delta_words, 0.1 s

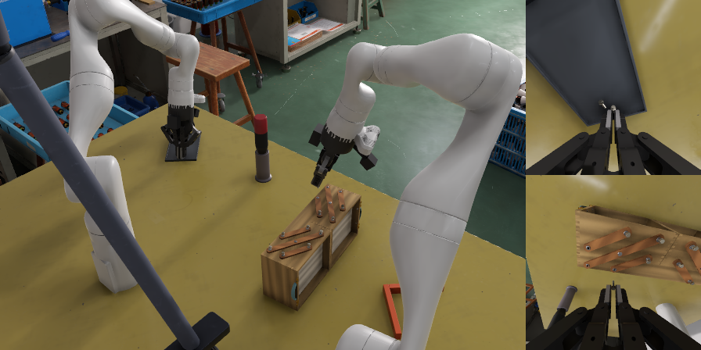R 98 753 1004, -31 94 12, -39 0 -92, 6. L -283 915 1371, -9 96 -25, 93 0 -36, 3. Camera 945, -2 60 80, 100 4 0

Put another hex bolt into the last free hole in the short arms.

R left 1 down 6 near 1 close 2 L down 1 tipaway 0 open 1
